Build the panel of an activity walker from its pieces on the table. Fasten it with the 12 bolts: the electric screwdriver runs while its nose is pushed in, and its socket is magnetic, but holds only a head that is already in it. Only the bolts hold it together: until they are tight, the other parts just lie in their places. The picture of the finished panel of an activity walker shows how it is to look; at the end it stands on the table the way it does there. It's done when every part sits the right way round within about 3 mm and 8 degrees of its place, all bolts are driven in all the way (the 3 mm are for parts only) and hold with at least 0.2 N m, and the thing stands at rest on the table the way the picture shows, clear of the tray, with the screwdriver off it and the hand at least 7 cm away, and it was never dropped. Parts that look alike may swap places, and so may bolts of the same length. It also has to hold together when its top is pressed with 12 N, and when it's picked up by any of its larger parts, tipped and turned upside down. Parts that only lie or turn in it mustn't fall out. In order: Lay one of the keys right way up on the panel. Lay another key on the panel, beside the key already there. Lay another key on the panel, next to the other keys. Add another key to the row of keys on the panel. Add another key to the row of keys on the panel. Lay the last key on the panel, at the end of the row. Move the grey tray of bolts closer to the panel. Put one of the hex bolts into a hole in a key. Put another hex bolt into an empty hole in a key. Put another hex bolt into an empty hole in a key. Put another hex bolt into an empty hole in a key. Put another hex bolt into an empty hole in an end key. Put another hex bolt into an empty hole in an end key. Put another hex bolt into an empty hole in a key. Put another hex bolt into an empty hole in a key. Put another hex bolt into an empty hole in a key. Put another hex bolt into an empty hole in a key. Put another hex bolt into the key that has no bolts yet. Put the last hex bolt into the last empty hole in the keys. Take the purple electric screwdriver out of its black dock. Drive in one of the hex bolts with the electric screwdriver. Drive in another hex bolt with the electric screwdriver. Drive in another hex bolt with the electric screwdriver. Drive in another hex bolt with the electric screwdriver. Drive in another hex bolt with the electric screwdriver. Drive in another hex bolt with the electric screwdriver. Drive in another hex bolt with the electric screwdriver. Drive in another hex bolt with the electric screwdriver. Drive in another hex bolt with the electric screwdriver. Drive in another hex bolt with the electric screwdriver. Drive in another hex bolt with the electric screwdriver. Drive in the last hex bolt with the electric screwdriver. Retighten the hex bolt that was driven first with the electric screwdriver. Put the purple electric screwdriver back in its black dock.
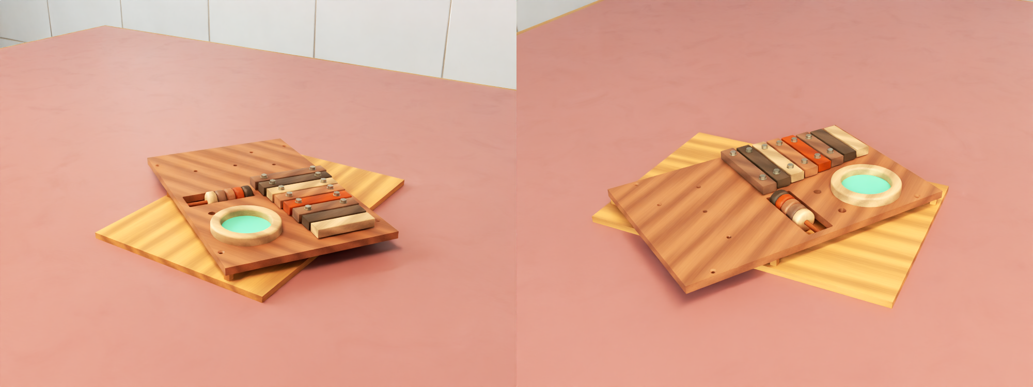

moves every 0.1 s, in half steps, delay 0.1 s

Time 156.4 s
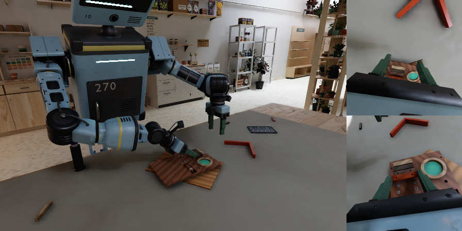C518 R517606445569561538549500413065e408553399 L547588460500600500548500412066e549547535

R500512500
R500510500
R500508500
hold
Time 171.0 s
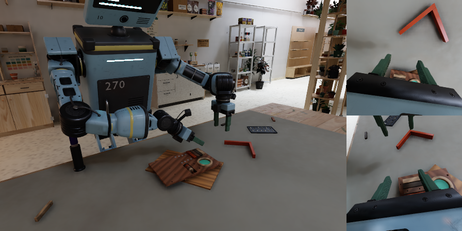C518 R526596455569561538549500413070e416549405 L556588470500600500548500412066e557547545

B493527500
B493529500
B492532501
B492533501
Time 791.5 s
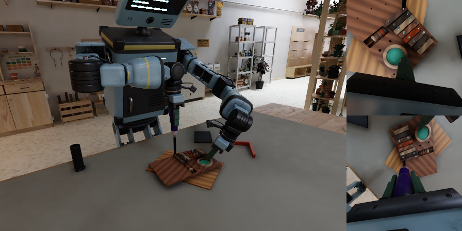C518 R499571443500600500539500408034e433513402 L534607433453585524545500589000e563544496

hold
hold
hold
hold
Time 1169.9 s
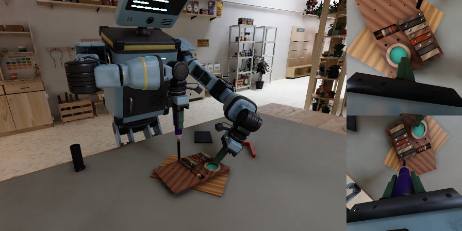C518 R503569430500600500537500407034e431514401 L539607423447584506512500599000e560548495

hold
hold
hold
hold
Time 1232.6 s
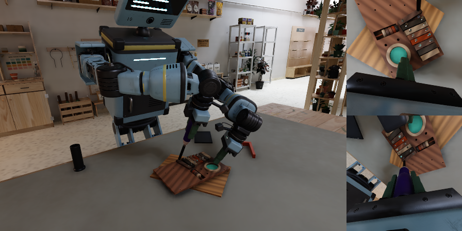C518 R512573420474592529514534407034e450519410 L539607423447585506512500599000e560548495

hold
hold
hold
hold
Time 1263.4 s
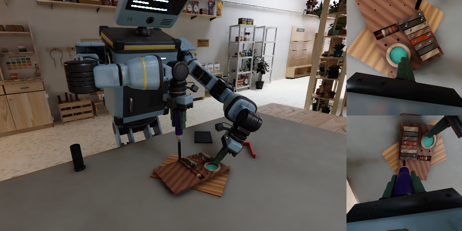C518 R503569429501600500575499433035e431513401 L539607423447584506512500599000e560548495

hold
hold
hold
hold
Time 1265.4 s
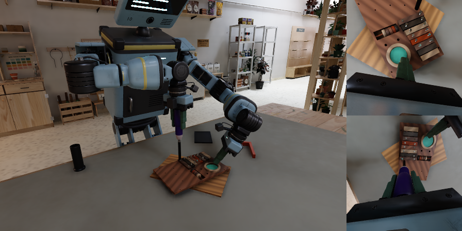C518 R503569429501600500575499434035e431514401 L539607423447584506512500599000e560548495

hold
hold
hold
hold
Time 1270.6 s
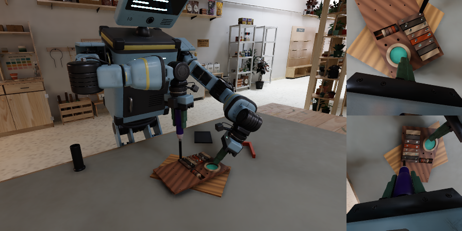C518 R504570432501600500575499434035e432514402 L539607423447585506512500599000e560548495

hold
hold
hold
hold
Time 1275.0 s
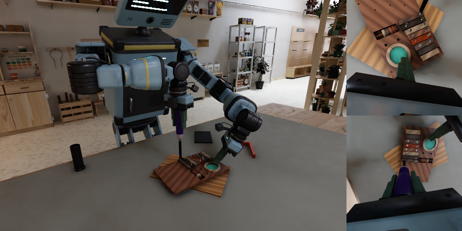C518 R504570432501600500575499434035e432514401 L539607423447585506512500599000e560548495

hold
hold
hold
hold
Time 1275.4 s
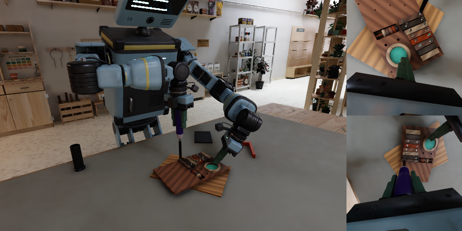C518 R504570432501600500575499434035e432514401 L539607423447585506512500599000e560548495

hold
hold
hold
hold
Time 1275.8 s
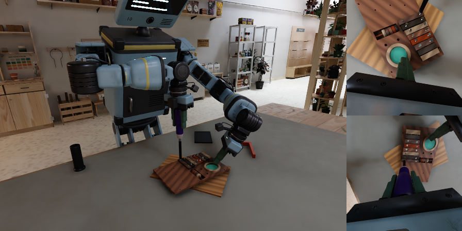C518 R504570432501600500575499434035e432514401 L539607423447585506512500599000e560548495

hold
hold
hold
hold
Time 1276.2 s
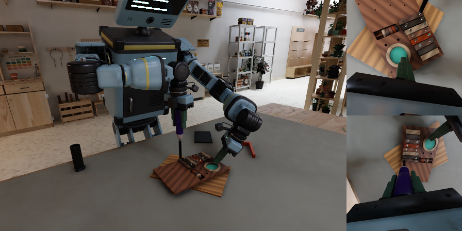C518 R504570432501600500575499434035e432514401 L539607423447585506512500599000e560548495

hold
hold
hold
hold
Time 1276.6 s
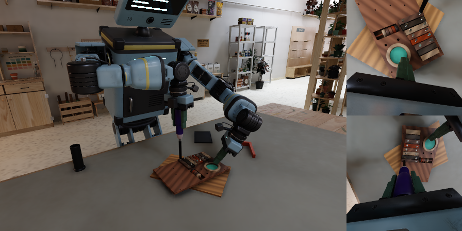C518 R504570432501600500575499434035e432514401 L539607423447585506512500599000e560548495

hold
hold
hold
hold
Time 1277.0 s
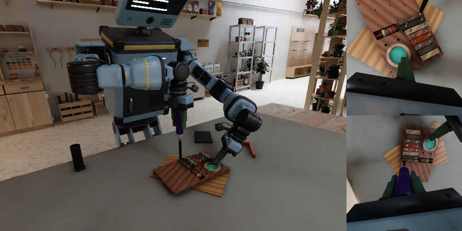C518 R504570432501600500575499434035e432514401 L539607423447585506512500599000e560548495

R500502497500496500500
R500502497500484500500
R500502497500482500500
R502502499500502500500
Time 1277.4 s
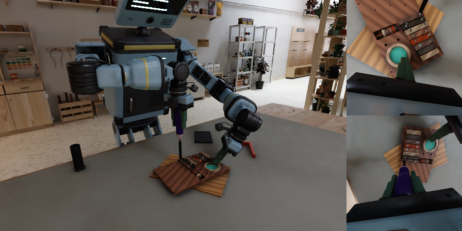C518 R504570432501600501579499439035e432514401 L539607423447585506512500599000e560548495

R502502499500522500500e503494500
R502502499498530501500
R502502499498528501500
R502502499500516500500
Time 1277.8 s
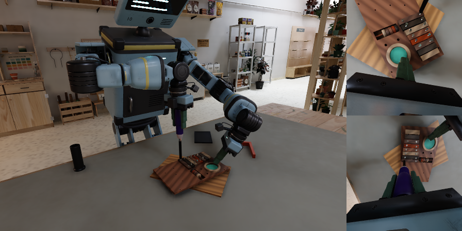C518 R504570432501600500569499428035e432513401 L539607423447585506512500599000e560548495

hold
hold
hold
hold
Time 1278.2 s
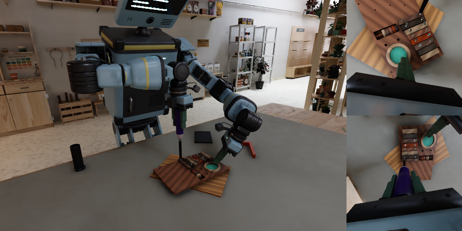C518 R504570432501600500566499425035e432514401 L539607423447585506512500599000e560548495

R500502497
hold
hold
hold
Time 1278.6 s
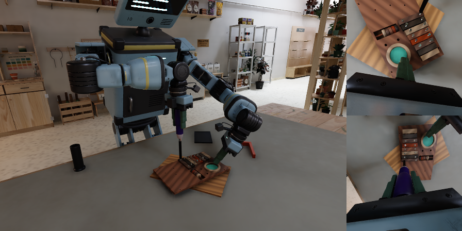C518 R504570432501600500566499425035e432514401 L539607423447585506512500599000e560548495

hold
hold
hold
hold
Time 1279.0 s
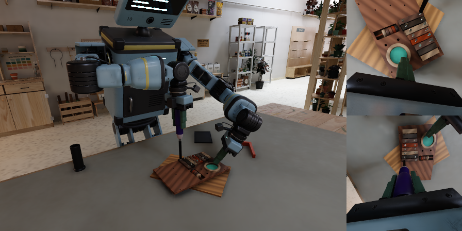C518 R504570432501600500566499425035e432514401 L539607423447585506512500599000e560548495

hold
hold
hold
hold
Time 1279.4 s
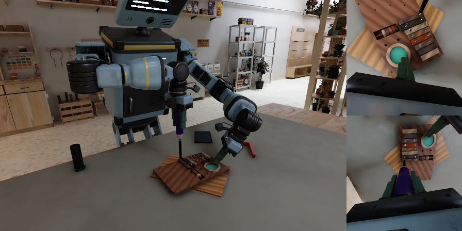C518 R504570432501600500566499425035e432514401 L539607423447585506512500599000e560548495

hold
hold
hold
hold
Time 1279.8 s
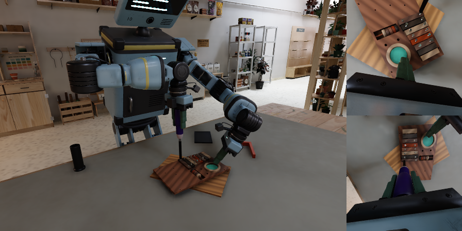C518 R504570432501600500566499425035e432514401 L539607423447585506512500599000e560548495

hold
hold
hold
hold
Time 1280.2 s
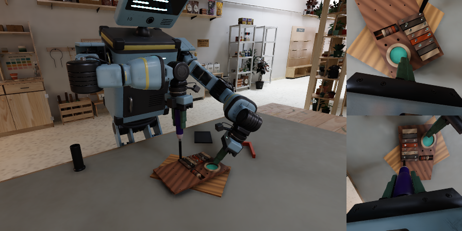C518 R504570432501600500566499425035e432514401 L539607423447585506512500599000e560548495

hold
hold
hold
hold
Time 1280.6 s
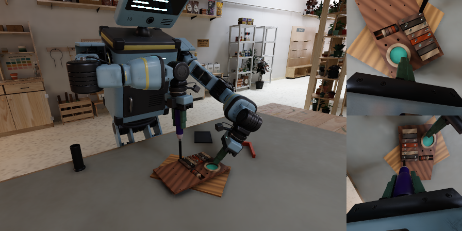C518 R504570432501600500566499425035e432514401 L539607423447585506512500599000e560548495

hold
hold
hold
hold
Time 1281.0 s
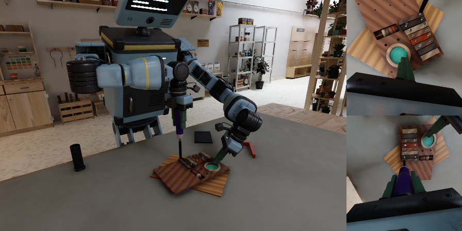C518 R504570432501600500566499425035e432514401 L539607423447585506512500599000e560548495

hold
hold
hold
R502498499
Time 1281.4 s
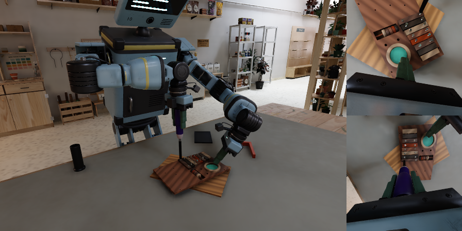C518 R504570432501600500566499425035e432514401 L539607423447585506512500599000e560548495

R500496497
R499494493
R499496488
R499498486
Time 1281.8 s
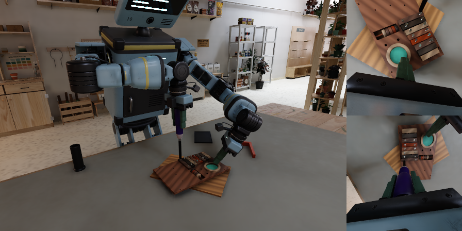C518 R503569431501600500566499425035e431513401 L539607423447584506512500599000e560548495

R499500486
R500500490
hold
hold
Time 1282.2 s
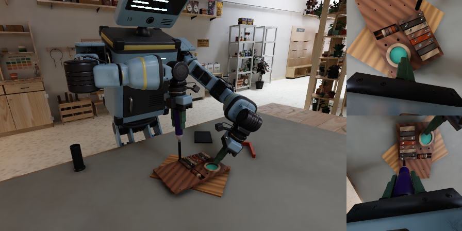C518 R503569429501600500566499425035e430513401 L539607423447584506512500599000e560548495

hold
hold
hold
hold
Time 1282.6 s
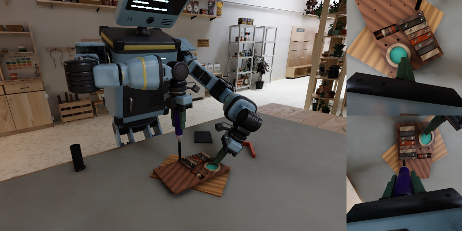C518 R503569429501600500566499425035e430513401 L539607423447584506512500599000e560548495

hold
hold
hold
hold
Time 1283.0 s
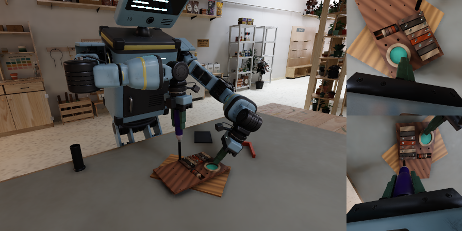C518 R503569429501600500566499425035e430513401 L539607423447584506512500599000e560548495

hold
hold
hold
hold
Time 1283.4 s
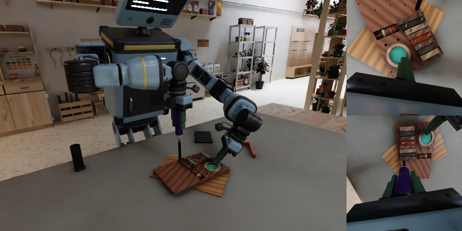C518 R503569429501600500566499425035e430513401 L539607423447584506512500599000e560548495

hold
hold
hold
hold
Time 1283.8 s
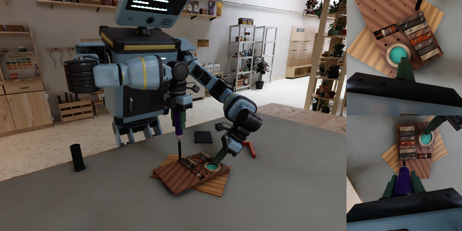C518 R503569429501600500566499425035e430513401 L539607423447584506512500599000e560548495

hold
hold
hold
hold
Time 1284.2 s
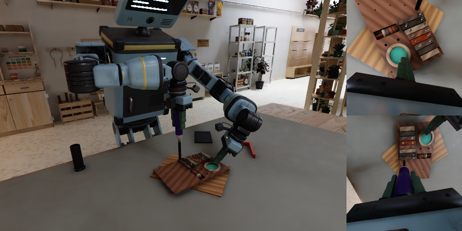C518 R503569429501600500566499425035e430513401 L539607423447584506512500599000e560548495

hold
hold
hold
hold
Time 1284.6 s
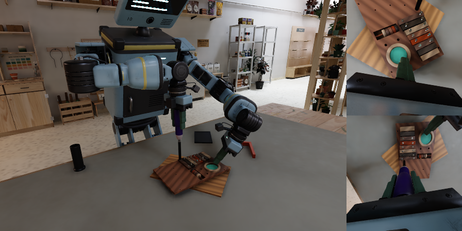C518 R503569429501600500566499425035e430513401 L539607423447584506512500599000e560548495

hold
hold
hold
hold
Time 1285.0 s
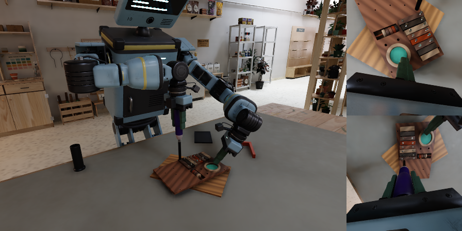C518 R503569429501600500566499425035e430513401 L539607423447584506512500599000e560548495

hold
hold
hold
hold
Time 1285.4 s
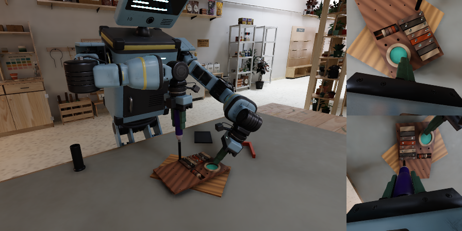C518 R503569429501600500566499425035e430513401 L539607423447584506512500599000e560548495

hold
hold
hold
hold
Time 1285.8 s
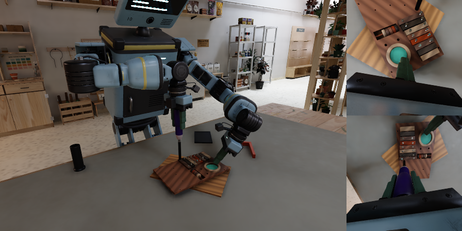C518 R503569429501600500566499425035e430513401 L539607423447584506512500599000e560548495

hold
hold
hold
hold
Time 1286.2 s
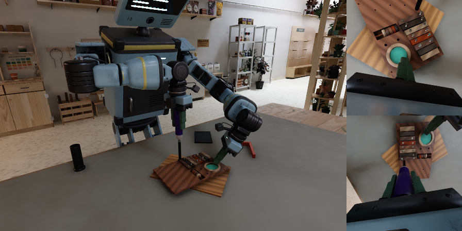C518 R503569429501600500566499425035e430513401 L539607423447584506512500599000e560548495

hold
hold
hold
hold
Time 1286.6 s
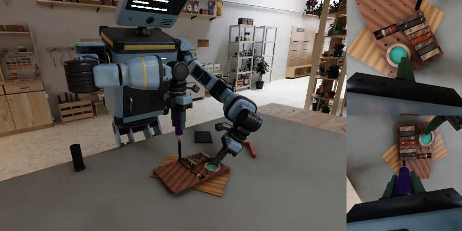C518 R503569429501600500566499425035e430513401 L539607423447584506512500599000e560548495

hold
hold
hold
hold
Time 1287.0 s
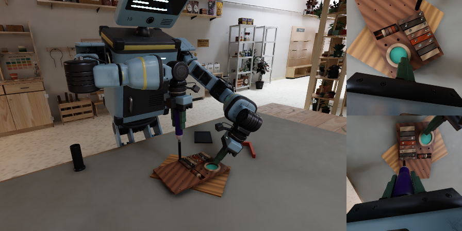C518 R503569429501600500566499425035e430513401 L539607423447584506512500599000e560548495

hold
hold
R502498499500502500500
R500498500500508500500
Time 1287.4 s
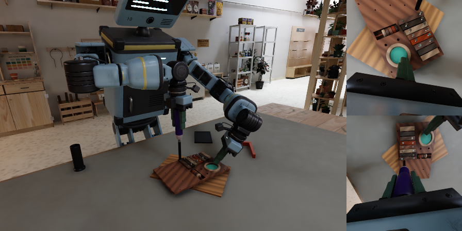C518 R503569429501600500566499425035e430513401 L539607423447584506512500599000e560548495

R498500501500516500500
R498500501500524500500
R498500501500530500500
R498498501500532500500
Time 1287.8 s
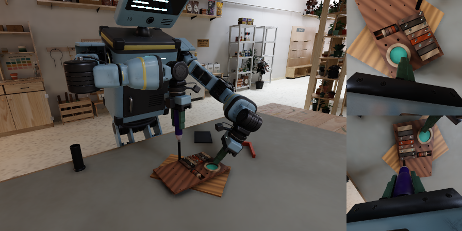C518 R502569430501600500555499416035e430513401 L539607423447584506512500599000e560548495

R497498502501528502500
R498498501501518502500
R500500500500510500500
hold
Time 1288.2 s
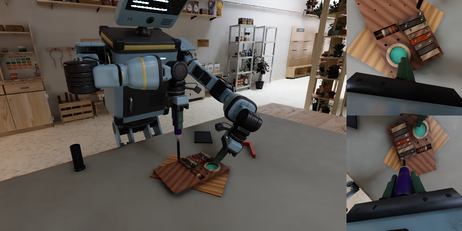C518 R502569430501600500539499408035e430514401 L539607423447584506512500599000e560548495

hold
hold
hold
hold
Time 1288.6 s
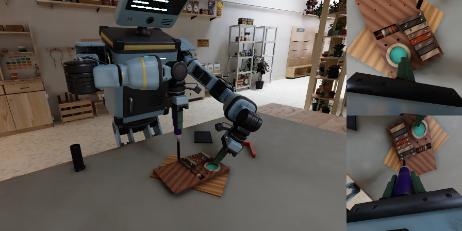C518 R502569430501600500538499407035e430514401 L539607423447584506512500599000e560548495

hold
hold
hold
hold
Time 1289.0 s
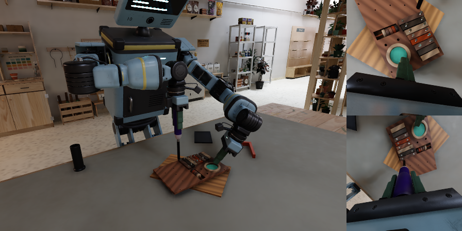C518 R502569430501600500538499407035e430514401 L539607423447584506512500599000e560548495

hold
hold
hold
hold
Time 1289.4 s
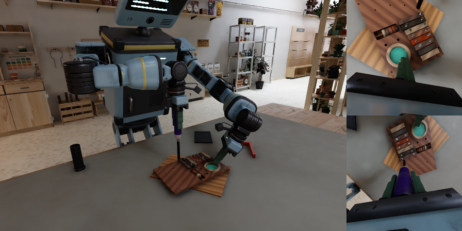C518 R502569430501600500538499408035e430514401 L539607423447584506512500599000e560548495

hold
hold
hold
hold
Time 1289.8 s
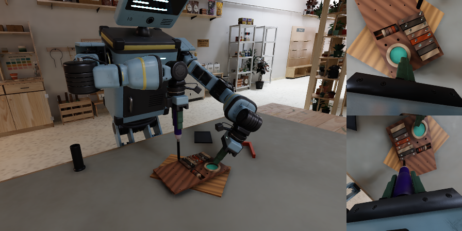C518 R502569430501600500538499408035e430514401 L539607423447584506512500599000e560548495

hold
hold
hold
hold
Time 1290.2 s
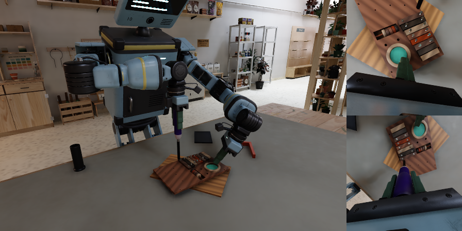C518 R502569430501600500538499408035e430514401 L539607423447584506512500599000e560548495

hold
hold
hold
hold
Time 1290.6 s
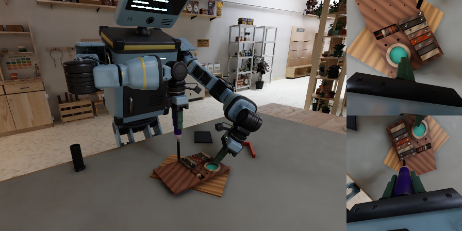C518 R502569430501600500538499408035e430514401 L539607423447584506512500599000e560548495

hold
hold
hold
hold
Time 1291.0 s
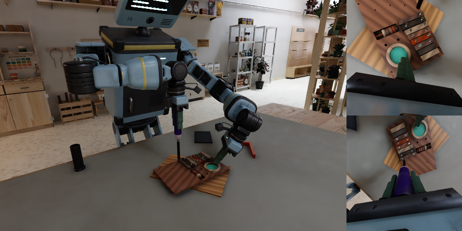C518 R502569430501600500538499408035e430514401 L539607423447584506512500599000e560548495

hold
hold
hold
hold
